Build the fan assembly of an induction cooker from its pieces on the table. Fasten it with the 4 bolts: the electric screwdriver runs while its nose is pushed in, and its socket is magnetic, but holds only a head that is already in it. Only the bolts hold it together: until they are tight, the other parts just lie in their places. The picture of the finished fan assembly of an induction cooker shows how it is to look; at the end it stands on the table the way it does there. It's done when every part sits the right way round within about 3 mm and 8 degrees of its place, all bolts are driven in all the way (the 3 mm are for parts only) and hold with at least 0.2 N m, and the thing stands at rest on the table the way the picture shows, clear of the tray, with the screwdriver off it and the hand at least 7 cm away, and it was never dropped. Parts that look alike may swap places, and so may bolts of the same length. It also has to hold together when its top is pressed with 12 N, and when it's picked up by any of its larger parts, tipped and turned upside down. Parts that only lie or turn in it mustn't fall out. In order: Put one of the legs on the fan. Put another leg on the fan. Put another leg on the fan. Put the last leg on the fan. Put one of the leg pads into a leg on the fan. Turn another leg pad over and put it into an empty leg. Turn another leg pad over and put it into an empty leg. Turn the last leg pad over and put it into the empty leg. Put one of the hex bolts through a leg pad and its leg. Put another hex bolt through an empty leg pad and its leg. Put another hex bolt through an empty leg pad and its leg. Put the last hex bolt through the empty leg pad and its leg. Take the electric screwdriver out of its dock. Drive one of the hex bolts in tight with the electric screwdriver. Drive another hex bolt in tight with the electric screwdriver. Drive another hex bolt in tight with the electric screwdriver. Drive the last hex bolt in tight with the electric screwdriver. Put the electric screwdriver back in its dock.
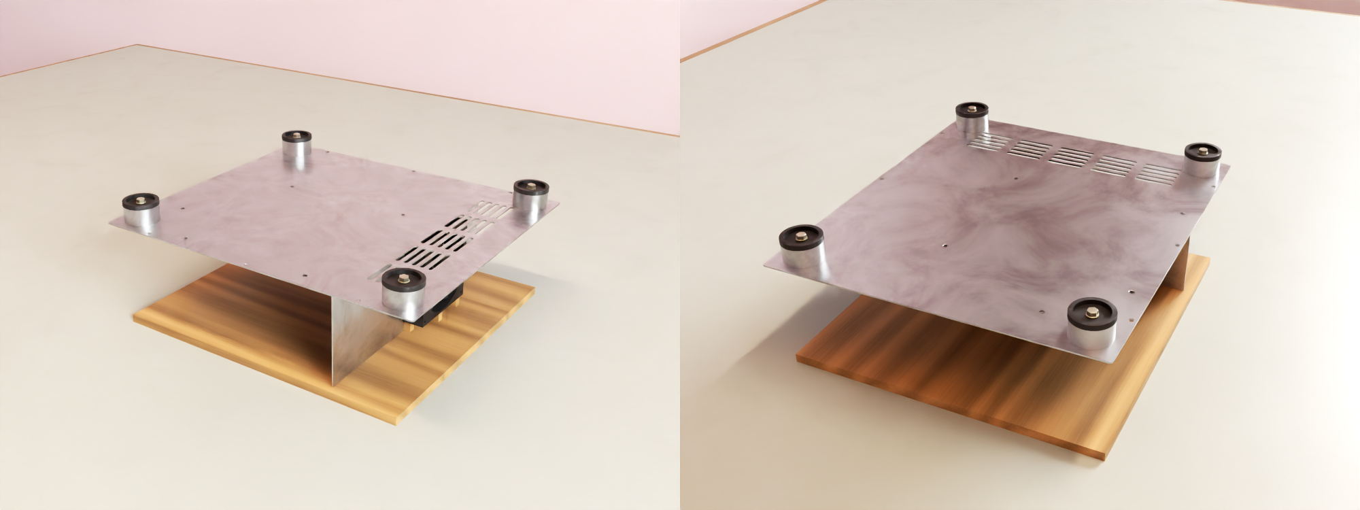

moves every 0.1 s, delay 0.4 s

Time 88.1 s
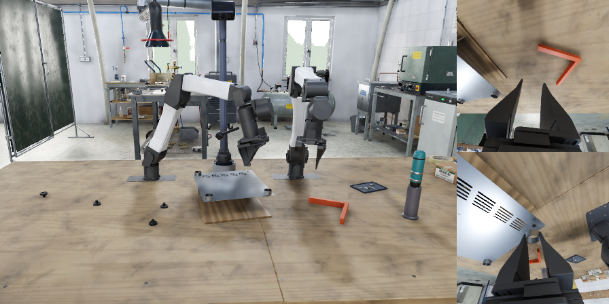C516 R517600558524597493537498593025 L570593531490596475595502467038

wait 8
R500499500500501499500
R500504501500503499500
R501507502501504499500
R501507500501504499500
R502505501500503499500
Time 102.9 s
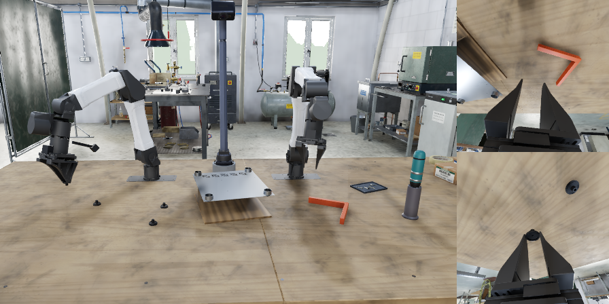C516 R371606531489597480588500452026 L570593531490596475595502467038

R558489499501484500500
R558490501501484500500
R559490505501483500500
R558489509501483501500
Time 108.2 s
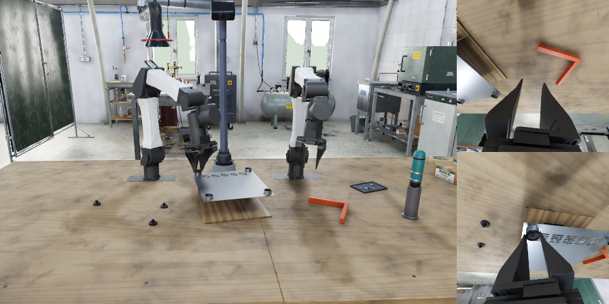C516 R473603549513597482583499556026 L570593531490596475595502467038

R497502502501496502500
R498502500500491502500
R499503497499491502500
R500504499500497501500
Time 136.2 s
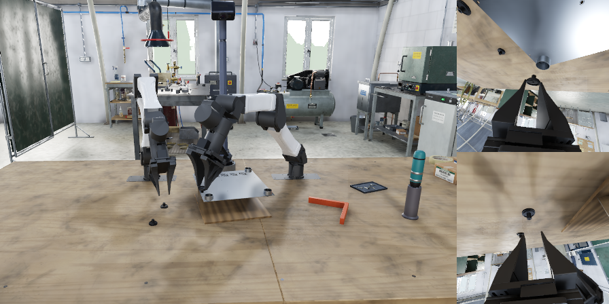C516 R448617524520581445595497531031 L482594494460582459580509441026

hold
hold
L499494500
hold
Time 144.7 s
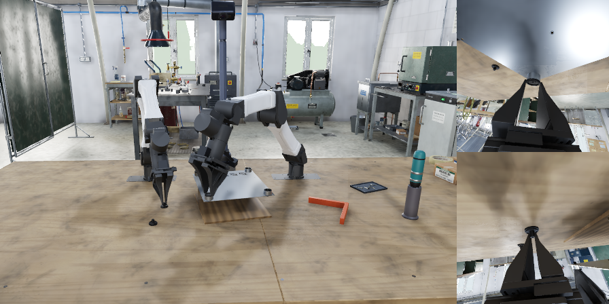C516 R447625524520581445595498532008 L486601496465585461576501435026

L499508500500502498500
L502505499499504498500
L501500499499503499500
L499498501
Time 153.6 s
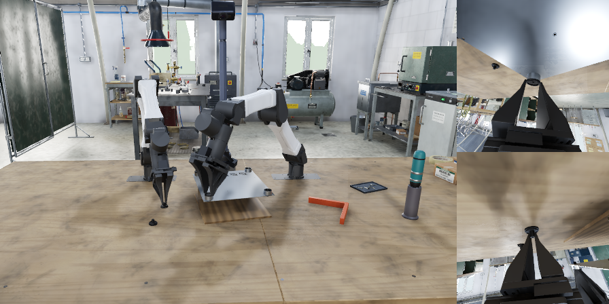C516 R447625524520581445595498532008 L485601496464584459578503438026

R499501502 L501496501
R501490499500500499500 L500491499
R504480495499501497500 L497484497500499502500
R508474490497503494500 L493476492498497507500
R513475486496505490500 L491478489497494511500
R518480483496506486500 L491490488499492514500
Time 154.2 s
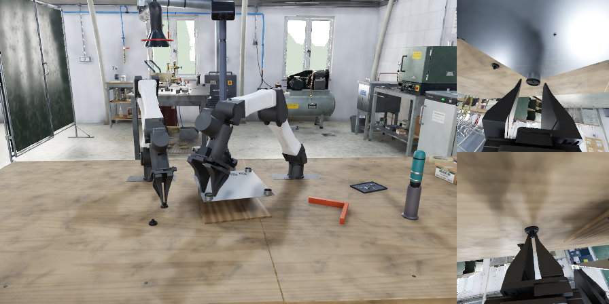C516 R447625524520581445595498532008 L486601496465584460578503438042

R522484480497506483500 L491495487500491517500
R523485478497507481500 L491493487500491519500
R523484479498507480500 L490486486498491520500
R523482480498506480500 L491482487497492521500
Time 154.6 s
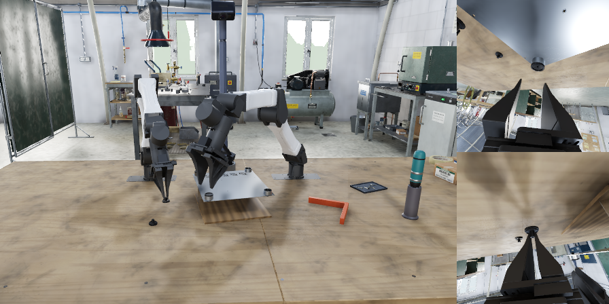C516 R450619522524579444595492529008 L483593493460580456580508440042

R523480480498505480500 L493482488498493522500
R522479481498505480500 L496484490499494521500
R522478482499504479500 L497484491499494521500
R521477482499503479500 L499484495499494521500
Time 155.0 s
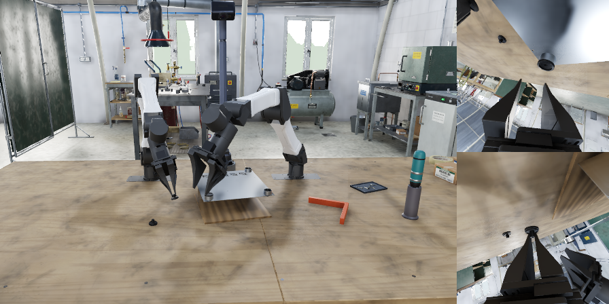C516 R459613515538569439592468520008 L479594488447569450583529452042

R520475483500503479500 L501482497499495521504
R519474484500502480500 L504480500499497521500
R519473486501501480500 L506478502499498522500
R518473487501500480500 L509477506499498522500
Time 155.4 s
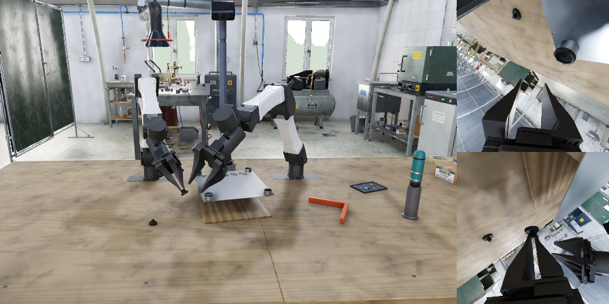C516 R466607510549559436584447516008 L477590484436554445577548457042

R516472489502499480500 L511477510499499521500
R515471490502498480500 L513477514499500521500
R514470492503497480500 L516477518499502521500
R512471494503497480500 L519477523499503521500
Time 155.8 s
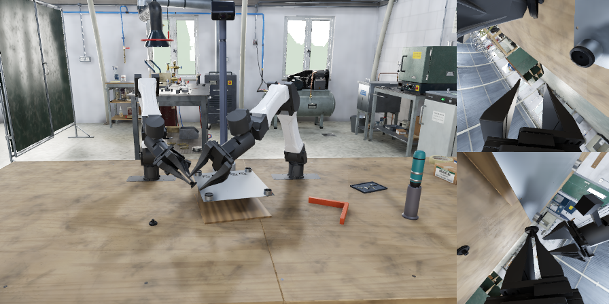C516 R475597504563543435565425512008 L478585483426533441561570462046

R511471495503496481500 L521476528499504521500
R509471497504494481500 L523477534498505520500
R508473499505493483500 L524478537498506519500
R505476500505493485500 L523480539498507517500
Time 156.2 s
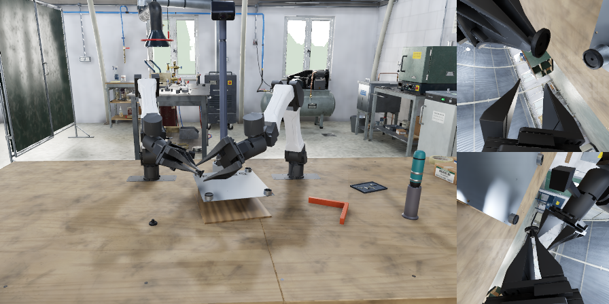C516 R480587502574528439542410510008 L483578489420512442540583462046

R504478501504493486500 L519484537499507514500
R502482501503494489500 L509491527499505509500
R501486501503495492500 L498496516500503505500
R501488501502496494500 L491496506
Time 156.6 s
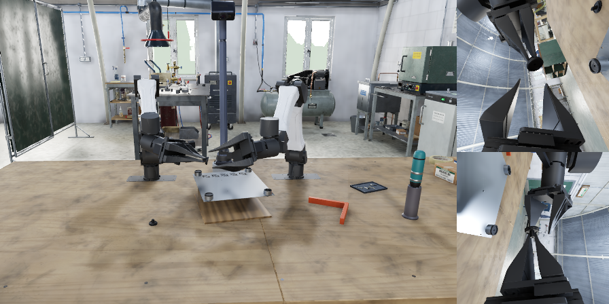C516 R484578502583514446519402505008 L491571501416490447515590460046

R501490501501497495500 L486495502499501501500
R500493499500498497500 L488496500
hold
hold
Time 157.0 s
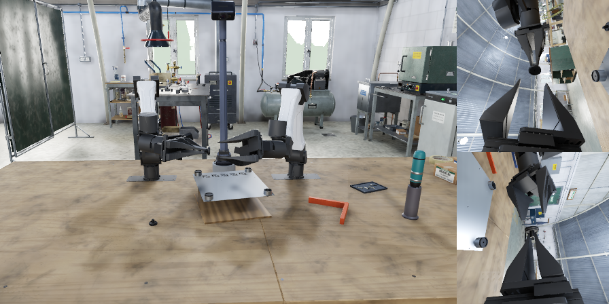C516 R485573503588506452507400501008 L494569509415481451503591459046

hold
hold
hold
hold
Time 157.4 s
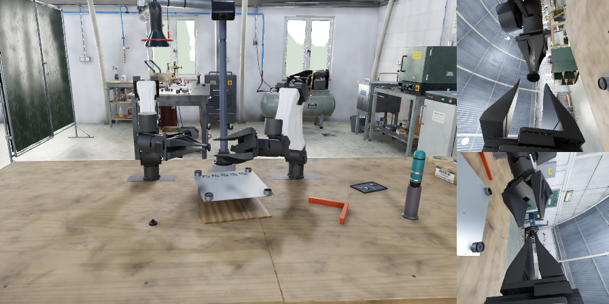C516 R485570503589503455503400500008 L490567510414479452502591458046

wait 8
L497502497500500500497
L495501497500501500497
L493500497500501500497
L492498497500502501500
L491498497500502501497
L492499498
L494499499500501501497
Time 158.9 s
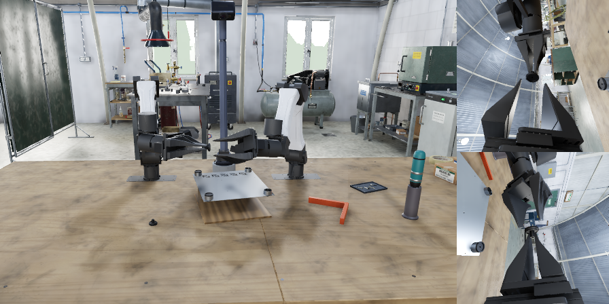C516 R485570503589503455503400500008 L490568509414479453501591458040

L495500499500501501500
L496500498
hold
L497499499
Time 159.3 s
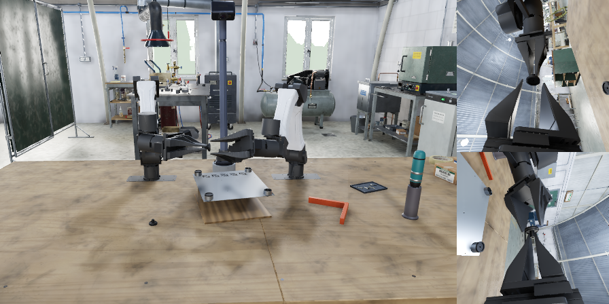C516 R485570503589503455503400500008 L487567509414478454500590457034

hold
hold
hold
hold
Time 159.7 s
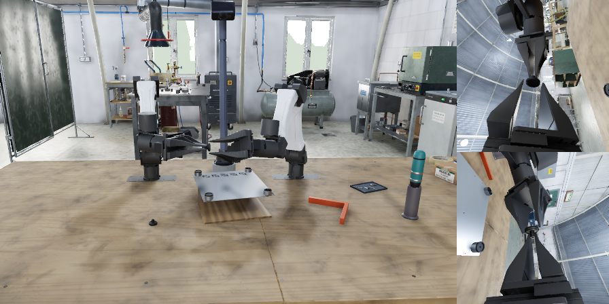C516 R485570503589503455503400500008 L487567509413478455499590457034

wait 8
L498500499500500500497
L498500499500500500497
L497500499500500500497
hold
L498500499500500500497
hold
L498500499500500500497
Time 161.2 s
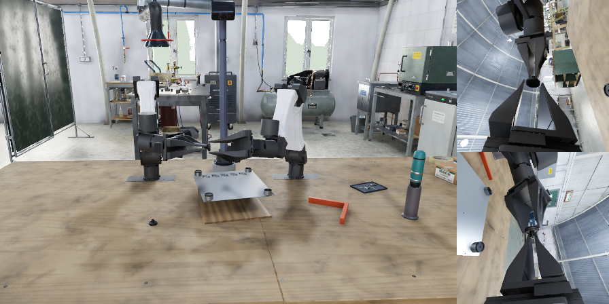C516 R485570503589503455503400500008 L487567509414478455499590457031

hold
L498500499500500500497
L498500499500500500497
L498500499500500500497
L498500499500500500497
L498500499500500500497
L498500499500500500497
L498500499500500500497
L498500499500500500497
L498500499500500500497
L498500499500500500497
L498500499500500500497
L498500499500500500497
L498500499500500500497
L498500499500500500497
L498500499500500500497
L498500499500500500497
L498500499500500500497
L498500499500500500497
L498500499500500500497
L498500499500500500497
L498500499500500500497
L498500499500500500497
L498500499500500500497
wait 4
R500498499500500499518
hold
hold
hold
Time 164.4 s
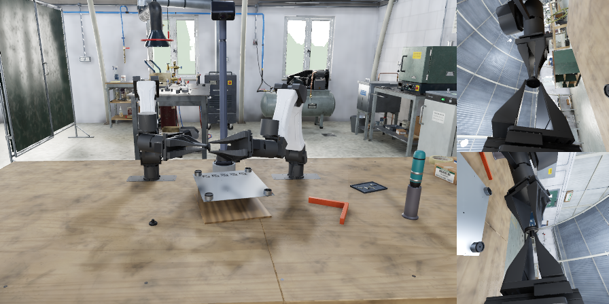C516 R485570503589503455503400500008 L487567509413478455499590457026

R497500498 L501500499
R490501495499500501500 L508501500500499499500
R485504490499502503500 L512503496500498497500
R483509483498505506500 L513505485500494493500
R487514478497508509504 L509508474501492490500
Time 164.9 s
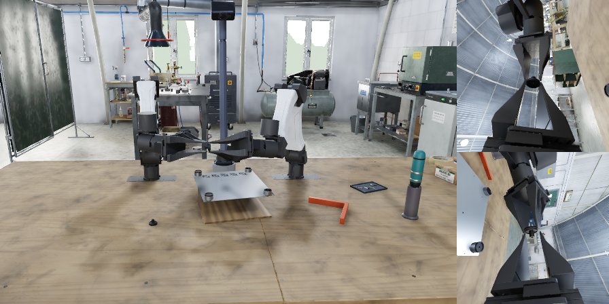C516 R485570503589502455502400500026 L487567508414478455499590457026

R491520476496509513500 L504513467502490487500
R493524475495510516500 L502517464502490484500
R493526477496509518500 L502520467503490483500
R491527479497509519500 L505524470504491482497
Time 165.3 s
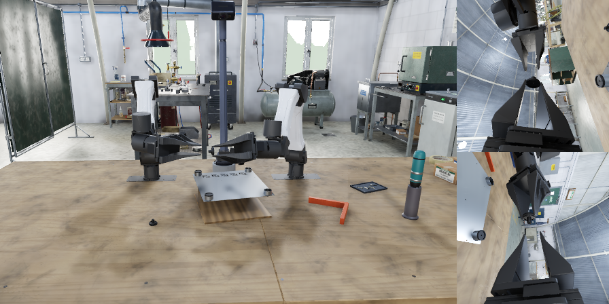C516 R479573498586507450510400502030 L490571504415487449510591460026

R491528482497507519500 L508526475505492481497
R490528485498505520500 L510525480505494480500
R489528487499504521500 L512523484504495480497
R488526490499503521500 L513521486504496480497
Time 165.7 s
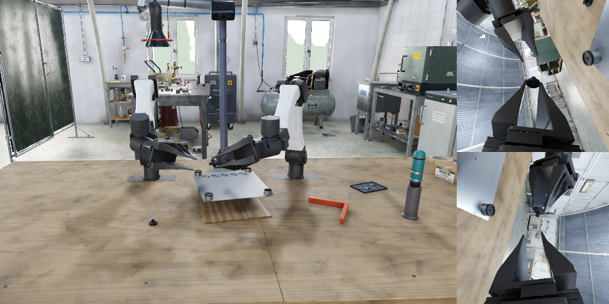C516 R476581491577521440530405505030 L491576493420504440531588464026

R487525493499502520500 L515520489504497480500
R485525495500501521500 L517518493504498479500
R484524497501499521500 L519517497505499480500
R483522499502498521500 L520516499505500480500
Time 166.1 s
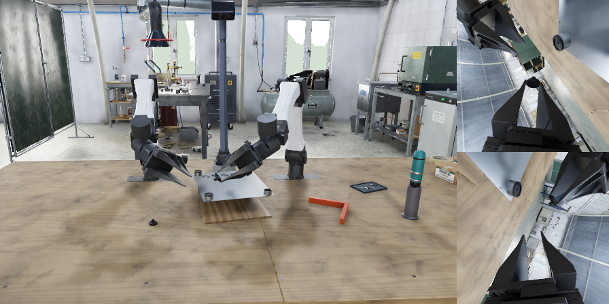C516 R471593486563540433557418504030 L495586487430530435558577473026

R482521501502498521500 L521514502505501480500
R482520503502497521500 L522512505506502480500
R482518504503496520500 L523510508506502480500
R481516505504495520500 L524508510506503481500
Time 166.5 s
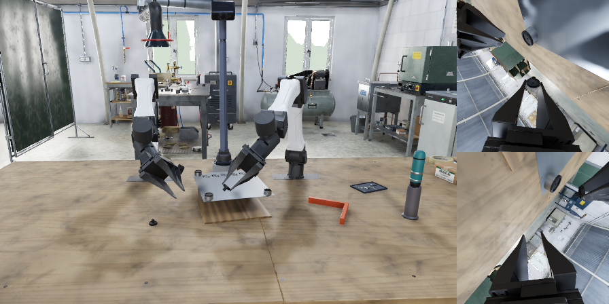C516 R466601485551554434575434504030 L500592486440549437575563477026

R480514506504494520500 L526507512506505481500
R480512508504494520500 L525505514507506481500
R480511509505493519500 L526503515508506481500
R481510509505493518500 L527500516508507482500
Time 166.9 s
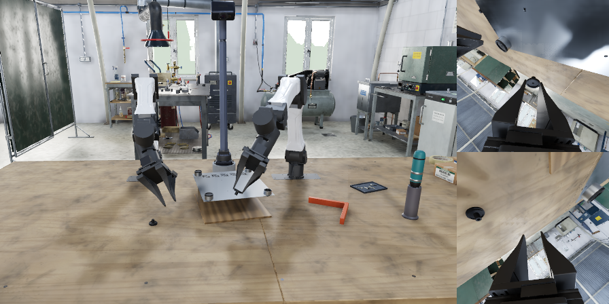C516 R457609487535570438591460506030 L510596490455570444589540479026

R482508508505493517500 L527498518508508483500
R485508508505494514500 L526496518507508484500
R488511508505495511500 L524496517507507486500
R492515507504496507500 L521498515506506488500
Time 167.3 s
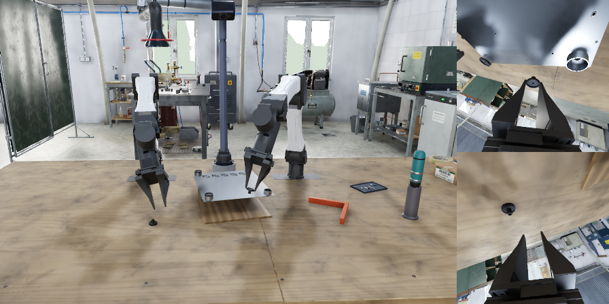C516 R449613490521581445598483512030 L520597496470584455594520473026

R496516504502497504500 L516501512505504491500
R499516503 L512505508503503494500
R499513503 L507510503
R500509502501500501500 L503512501500501499500
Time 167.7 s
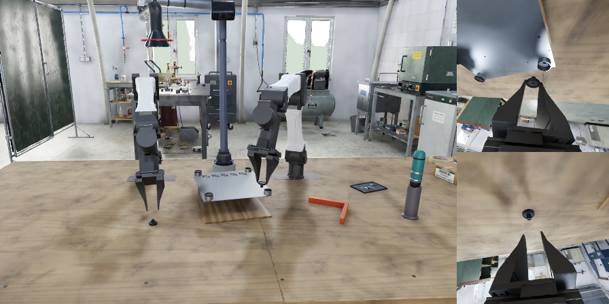C516 R444616493512586451598497518030 L528595504482592465593505465026

R500506502 L502508501
hold
hold
hold
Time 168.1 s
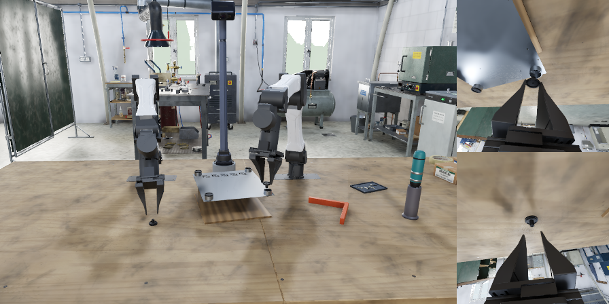C516 R444619493511586451598498519030 L531599506486594469593501462026

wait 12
R500509501501501500500
R501514502501502499497
R501517502
R500516502502502499500
R501514502501501500497
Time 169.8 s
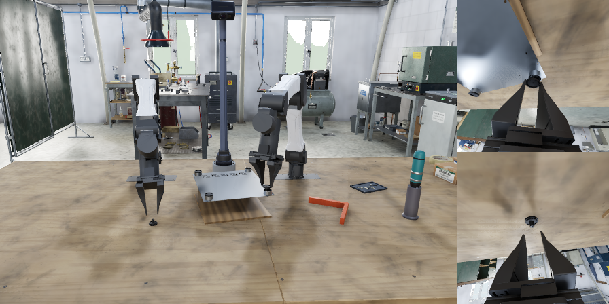C516 R444620493511586451598498519030 L531600506486594469593501462026

R501511502
R499509502501500500497
R500506501
R501505502501500500497
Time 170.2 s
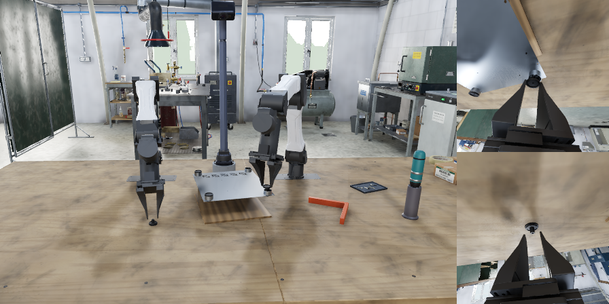C516 R444624494511586451598497517024 L531600506486594469593501462026

hold
R500505501501500500497
hold
R500505502501500500497
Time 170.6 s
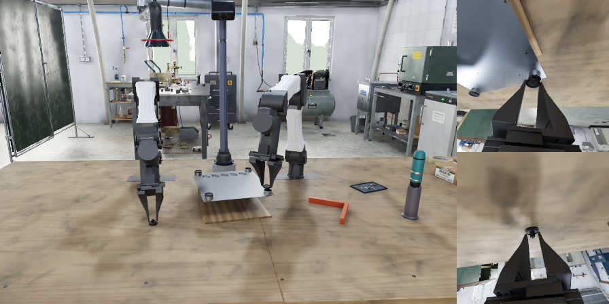C516 R444625494511586451598497517018 L531600506486594469593501462026

hold
R501505502501500500497
hold
R500506502501500500497
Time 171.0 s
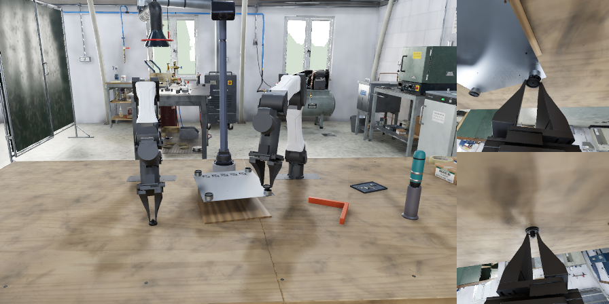C516 R444625494511586451599497517012 L531600506486594469593501462026

hold
hold
hold
hold
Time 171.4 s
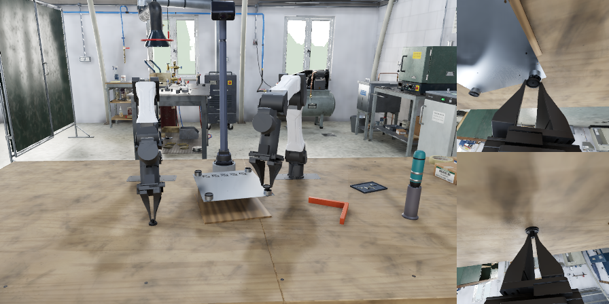C516 R444625494511586451599497517008 L531600506486594469593501462026

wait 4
L502498499
L502500499499503499500
L502503499499505498500
L502504499499505498500
L503504499
L502504499500502499500
hold
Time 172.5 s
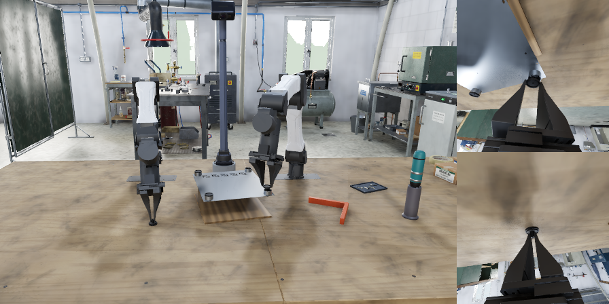C516 R444625494511586451599497517008 L531600506486594469591500459026

L502504499
L502505499
L501506500
L501507501
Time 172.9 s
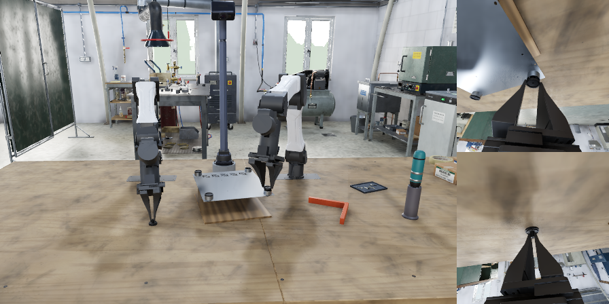C516 R444625494511586451599497517008 L531601506486594469590499456026

L501508501
L501507499
L503504499500503498500
L503502499500506497500
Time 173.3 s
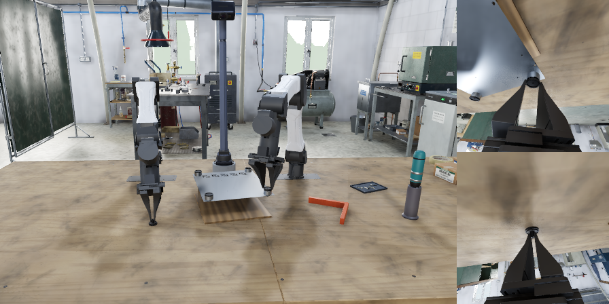C516 R444625494511586451599497517008 L531602506486594469590499456026

L503502501501502498500
L502502503503496500500
L500504503503492502500
L498505502502492502500
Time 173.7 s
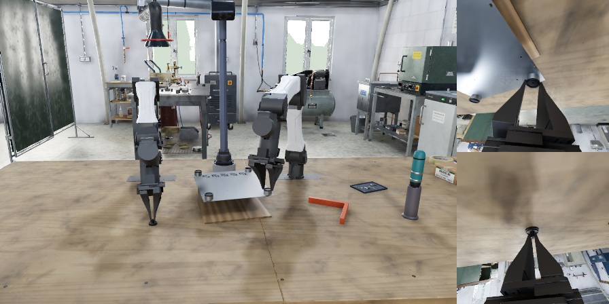C516 R444625494511586450599497517008 L531602506486594469588498453026

L499505499500498500500
L502505498499503499500
L503502497499504499500
L501499498
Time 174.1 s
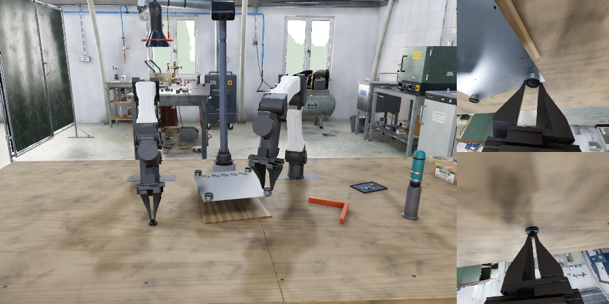C516 R444625494511586450599497517008 L531602506486594470591501460026

hold
hold
hold
hold
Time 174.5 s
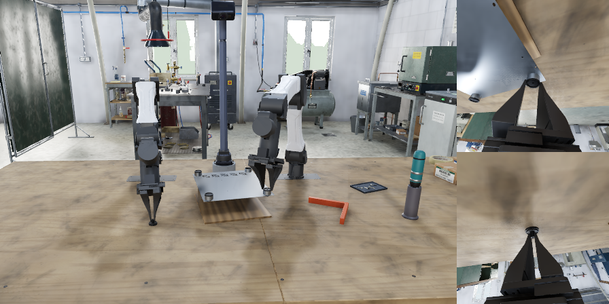C516 R444625494511586450599497517008 L531602506486594469590500457026

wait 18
L501499498499500500516
hold
L500499498
hold
R501503502 L501497498
R502491500500500499500 L500490498
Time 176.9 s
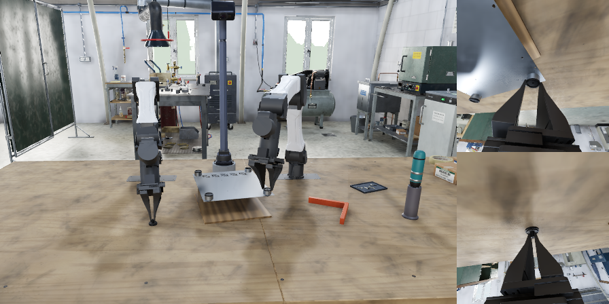C516 R444625494511586450599497517008 L531602506486594469590500457042

R504479498498501498500 L498483498499499502500
R508471496497502494500 L493481495496498505500
R513469495496504490500 L486484494494498508500
R519473496495505486500 L482486491491497511500
R521478499496507484500 L477488489489496514500
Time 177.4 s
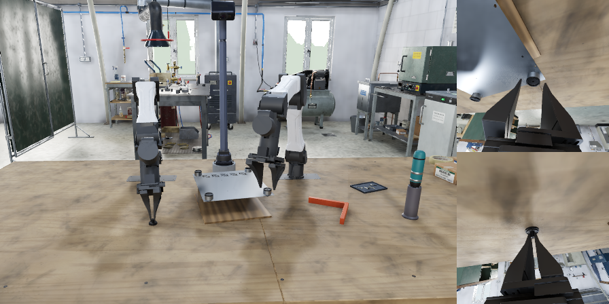C516 R444623494511587451599497517008 L531599506485594469590500457042

R523480500496507482500 L473490490488496516500
R523482502498506481500 L473489491488497517500
R524482504499505481500 L473488493489498517500
R524480505499505481500 L474486494489499518500
